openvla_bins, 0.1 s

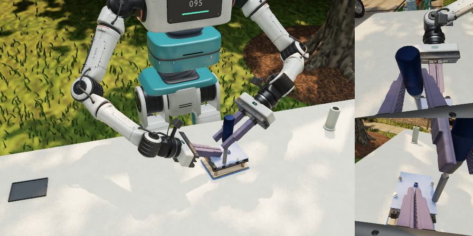R 135 117 1124, 84 14 52, 38 54 -75, 2. L 136 71 1024, -73 68 -4, -51 -51 69, 33. Base. Camera 831, 0 -80 -60

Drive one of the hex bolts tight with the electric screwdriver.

128 128 128 128 128 128 12 128 128 128 128 128 128 45 128 128 128
